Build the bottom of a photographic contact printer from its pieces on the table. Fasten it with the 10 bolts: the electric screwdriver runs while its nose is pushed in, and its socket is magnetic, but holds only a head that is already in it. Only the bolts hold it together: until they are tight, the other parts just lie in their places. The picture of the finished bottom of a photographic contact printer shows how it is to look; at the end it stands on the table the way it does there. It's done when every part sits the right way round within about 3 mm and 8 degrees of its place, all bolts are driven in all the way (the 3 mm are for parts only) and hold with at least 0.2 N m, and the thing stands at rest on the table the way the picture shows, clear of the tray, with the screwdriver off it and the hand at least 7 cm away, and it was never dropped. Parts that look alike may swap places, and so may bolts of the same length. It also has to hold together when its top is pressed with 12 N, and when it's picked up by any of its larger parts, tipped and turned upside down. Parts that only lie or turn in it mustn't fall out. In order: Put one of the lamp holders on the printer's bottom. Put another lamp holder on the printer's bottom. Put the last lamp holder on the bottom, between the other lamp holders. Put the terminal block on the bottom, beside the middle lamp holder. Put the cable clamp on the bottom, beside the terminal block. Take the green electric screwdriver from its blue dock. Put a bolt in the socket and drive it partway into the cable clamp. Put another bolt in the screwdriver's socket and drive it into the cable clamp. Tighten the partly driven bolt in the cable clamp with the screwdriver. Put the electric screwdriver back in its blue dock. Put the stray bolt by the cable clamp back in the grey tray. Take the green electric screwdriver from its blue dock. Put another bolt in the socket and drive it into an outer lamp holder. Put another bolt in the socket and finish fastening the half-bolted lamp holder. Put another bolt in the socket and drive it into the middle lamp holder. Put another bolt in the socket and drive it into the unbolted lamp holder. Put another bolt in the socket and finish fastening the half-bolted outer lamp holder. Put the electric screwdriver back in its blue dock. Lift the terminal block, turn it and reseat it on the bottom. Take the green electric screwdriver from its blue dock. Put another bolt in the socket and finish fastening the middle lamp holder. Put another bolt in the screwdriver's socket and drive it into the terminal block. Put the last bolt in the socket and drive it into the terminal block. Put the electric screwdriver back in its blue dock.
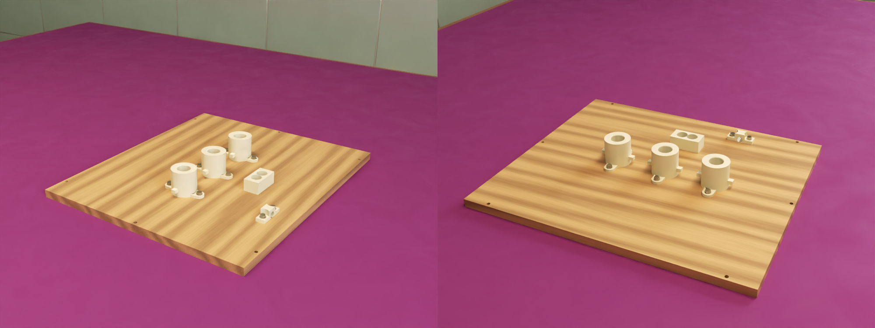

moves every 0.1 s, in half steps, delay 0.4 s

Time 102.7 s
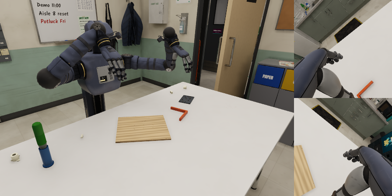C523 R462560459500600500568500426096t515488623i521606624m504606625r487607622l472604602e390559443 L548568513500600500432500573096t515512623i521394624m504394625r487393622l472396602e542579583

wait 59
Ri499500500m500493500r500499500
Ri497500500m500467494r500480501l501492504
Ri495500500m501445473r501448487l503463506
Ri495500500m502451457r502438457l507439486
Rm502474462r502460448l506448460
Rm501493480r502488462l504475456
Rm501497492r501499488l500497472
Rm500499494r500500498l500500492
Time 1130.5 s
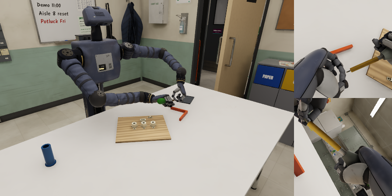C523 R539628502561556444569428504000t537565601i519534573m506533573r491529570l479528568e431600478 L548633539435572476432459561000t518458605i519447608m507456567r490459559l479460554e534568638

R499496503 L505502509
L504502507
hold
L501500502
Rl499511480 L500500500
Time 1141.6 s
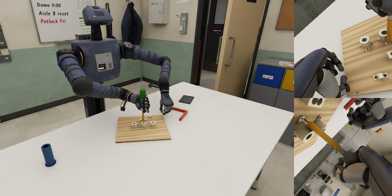C523 R498619479536506407592516537000t537565601i519534573m505533573r491529569l479528568e421574455 L525645513484599494468501595003t518466606i518440608m506457574r490460566l478461559e538581617

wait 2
Rr498511480l499511479
hold
Rt497506496i502509484
R501500497
R501502493503500501500m500509482r499511480
R501502493
hold
R500500500
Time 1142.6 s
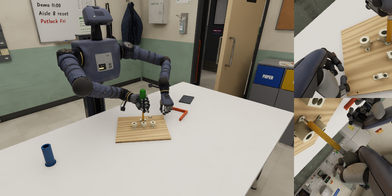C523 R498619479536506407592516537000t537565602i520534573m505533573r491529570l479528568e421574455 L525645513484599494468501595003t518466606i518440608m506457574r490460566l478461559e538581617

R501500502
hold
R500500500
R498502501
R498502501t497505497
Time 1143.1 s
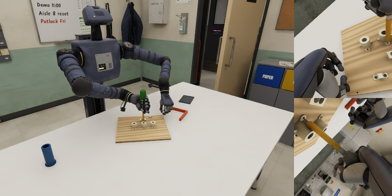C523 R499619478536507407592516537000t537565601i520534573m506533573r491529570l479528568e420574455 L525645513484599494468501595003t518466606i518440608m506457574r490460566l478461559e538581617

Ri501509484
R500500500
R500500500
Rt497505498
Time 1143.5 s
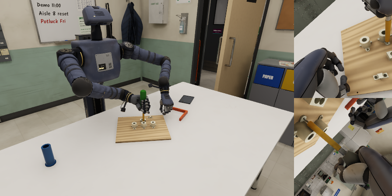C523 R499620478536507407592516537000t537565601i520534573m506533573r491529570l479528568e420575455 L525645513484599494468501595003t518466606i518440608m506457574r490460566l478461559e538581617

hold
hold
Rm499509482
Rr499511479
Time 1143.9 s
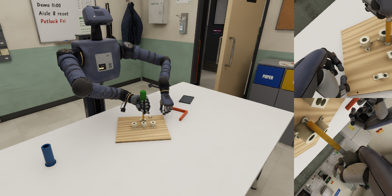C523 R499620478536507407592516537000t537565601i519534573m506533573r491529570l479528568e420575455 L525645513484599494468501595003t518466606i518440608m506457574r490460566l478461559e538581617

hold
hold
hold
Rl500512480
Rt497506496
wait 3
Rl499511480
hold
R498500501502500499500
Rr498511479
hold
R500500500m500509482l499511480
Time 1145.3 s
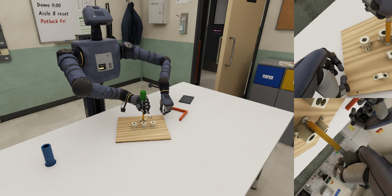C523 R499620478536507407592516537000t537565602i519534573m505533573r491529569l479528568e420575455 L525645513484599494468501595003t518466606i518440608m506457574r490460566l478461559e538581617

R501502502t497505497
hold
R500500500
R500500500
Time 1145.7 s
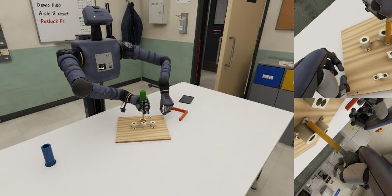C523 R499621478536507407592516537000t537565602i519534573m505533573r491529569l479528568e420575455 L525645513484599494468501595003t518466606i518440608m506457574r490460566l478461559e538581617

R499502498
hold
R499502498
R500502500
Rt498505498r499511479
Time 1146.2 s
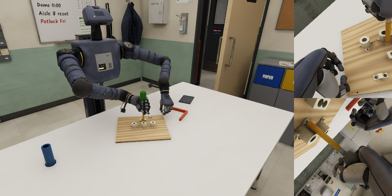C523 R499621478536507407592516537000t536565601i519534573m506533573r491529569l479528568e420576455 L525645513484599494468501595003t518466606i518440608m506457574r490460566l478461559e538581617

hold
hold
hold
hold
Rt497506496
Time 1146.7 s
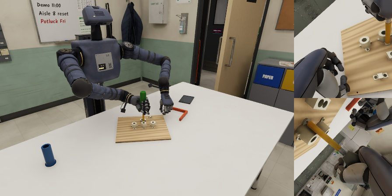C523 R499621478536508407592516537000t537565602i520534573m506533573r491529569l479528568e420576455 L525645513484599494468501595003t518466606i518440608m506457574r490460566l478461559e538581617

hold
hold
hold
hold
Ri502509484
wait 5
R498504501
R498508501
R500510500
hold
hold
Ri502509483
R500506500r499511480
Rt497505497
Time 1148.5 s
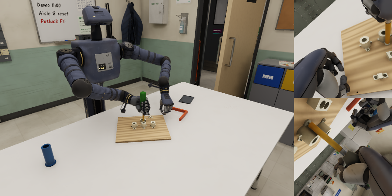C523 R499622478536508407592516537000t537565602i520534573m506533573r491529569l479528568e420576455 L525645513484599494468501595003t518466606i518440608m506457574r490460566l478461559e538581617

hold
hold
R498506501
hold
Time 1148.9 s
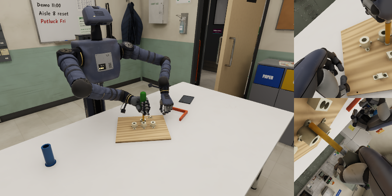C523 R499622478536508407592516537000t537565602i520534572m506533573r491529569l479528568e420576455 L525645513484599494468501595003t518466606i518440608m506457574r490460566l478461559e538581617

Rm499509482
Rt498503499i501509484
Rt498501500
hold
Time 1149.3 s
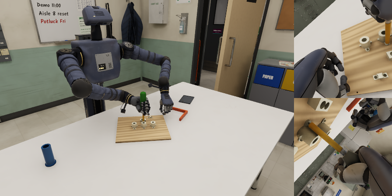C523 R499622478536508407592516537000t537565602i520534572m506533573r491529569l479528568e420576455 L525645513484599494468501595003t518466606i518440608m506457574r490460566l478461559e538581617

hold
Rt497502499
Rt497503498
R500506500t496503498
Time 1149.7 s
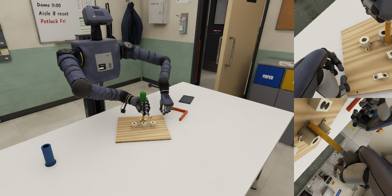C523 R499623478536508407592515537000t537564602i519534572m505533573r491529569l479528568e419576455 L525645513484599494468501595003t518466606i518440608m506457574r490460566l478461559e538581617

Rt496504498
hold
Rt498502499
hold
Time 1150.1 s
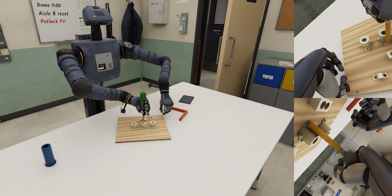C523 R499623478536508407592515537000t536564602i519534572m505533573r491529569l479528568e420577455 L525645513484599494468501595003t518466606i518440608m506457574r490460566l478461559e538581617

R500506500t499501500r499511479
Rm500509483
hold
Rt498502499i502510484
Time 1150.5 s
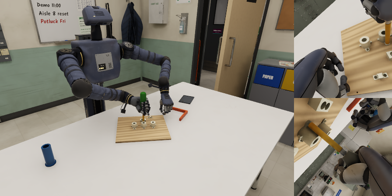C523 R499623478536508407592516537000t536564602i519534572m505533573r491529569l479528568e420577455 L525645513484599494468501595003t518466606i518440608m506457574r490460566l478461559e538581617

hold
R498506501
hold
hold
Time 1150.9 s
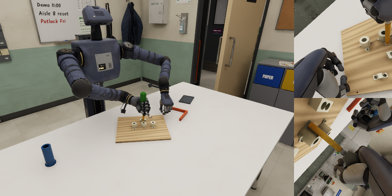C523 R499623478536508407592516537000t536563603i519534572m505533573r491529569l479528568e420577456 L525645513484599494468501595003t518466606i518440608m506457574r490460566l478461559e538581617

R498506501
hold
hold
hold
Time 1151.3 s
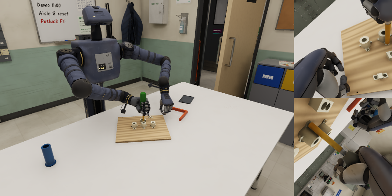C523 R499623478536508407592516537000t537563603i520534572m505533573r491529569l479528568e420577456 L525645513484599494468501595003t518466606i518440608m506457574r490460566l478461559e538581617

R498508501
R497508499
hold
hold
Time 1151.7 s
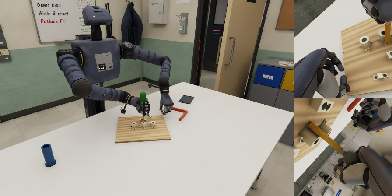C523 R499623478536508407592515537000t537563603i520534572m505533573r491529569l479528568e420577456 L525645513484599494468501595003t518466606i518440608m506457574r490460566l478461559e538581617

hold
hold
Rm500509482
Ri501510484
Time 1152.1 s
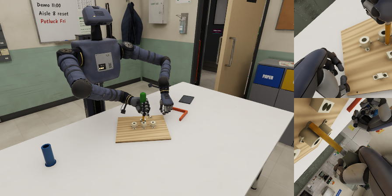C523 R499623478536508407592515537000t537563603i520534572m505533573r491529569l479528568e419577456 L525645513484599494468501595003t518466606i518440608m506457574r490460566l478461559e538581617

hold
hold
hold
hold
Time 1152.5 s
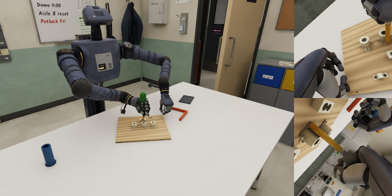C523 R499623478537508407592515537000t537563603i520534572m506533572r491529569l479528568e419577455 L525645513484599494468501595003t518466606i518440608m506457574r490460566l478461559e538581617

hold
hold
hold
hold
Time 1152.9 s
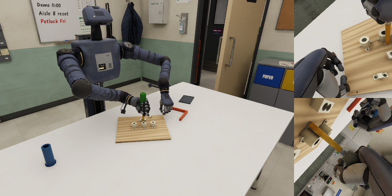C523 R499623478536508407592515537000t536563603i519534572m506533572r491529569l479528568e419577456 L525645513484599494468501595003t518466606i518440608m506457574r490460566l478461559e538581617

hold
Ri501510485
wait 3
R500504500
R500500500498498501500i502510485
R501500502498492501500
R505502504498486501500l499511479e495484491
R502500504498488501500r499511480
R498498501
R498498501i501510485
R498498501500500500500
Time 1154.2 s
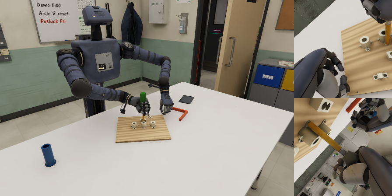C523 R499623478539508408590516540000t537563603i520534572m506533572r491529569l479528568e419576455 L525645513484599494468501595003t518466606i518440608m506457574r490460566l478461559e538581617

R498496501
R497494499500502500500
R498492501
R500490500m499509483
